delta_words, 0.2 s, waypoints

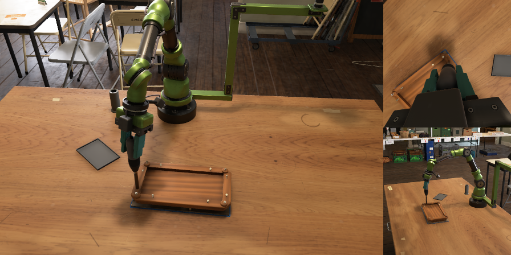R -164 627 698, -14 97 -21, -84 -1 54, 35. Camera 830, 1 61 79, 100 -1 0

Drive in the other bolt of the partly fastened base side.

R down 4 tipaway 0 close 10
